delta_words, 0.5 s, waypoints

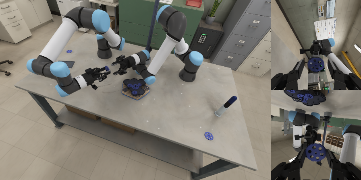R -154 567 655, 75 0 67, -66 17 74, 55. L -92 562 676, -75 1 -66, -12 -98 13, 63. Camera 796, 6 75 66, 100 -7 0

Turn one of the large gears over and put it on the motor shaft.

R right 0 close 6 L left 31 down 4 away 5
